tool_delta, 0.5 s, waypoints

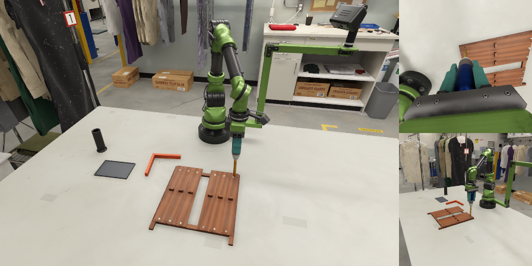R 131 523 678, 2 100 -2, -23 -1 -97, 34. Camera 691, -1 56 83, 100 2 0

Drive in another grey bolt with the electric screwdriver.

R497498514501499500490
